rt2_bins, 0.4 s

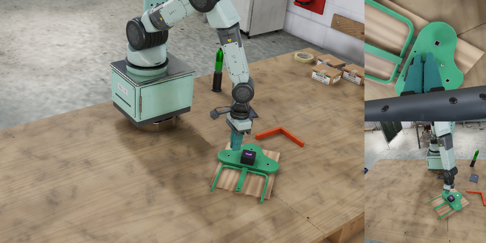R 401 89 840, 0 0 -100, -96 26 0, 6. Camera 1353 -860 1736, -68 51 -52, 57 82 5

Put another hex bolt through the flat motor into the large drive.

0 139 118 106 137 126 134 254
